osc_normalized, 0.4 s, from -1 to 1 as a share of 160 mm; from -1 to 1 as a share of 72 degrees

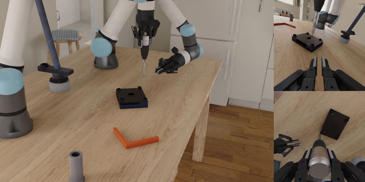R 412 102 267, 0 0 -100, -60 -80 0, 37. L 452 242 88, -51 -83 -22, -85 46 25, 10. Camera 890 -1310 658, -31 86 -39, 94 35 2

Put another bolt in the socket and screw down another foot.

[-0.205, -0.146, -0.052, 0.003, -0.004, 0.389, 0.35, -0.121, 0.540, 0.009, 0.286, 0.147, 0.080, 0.77]
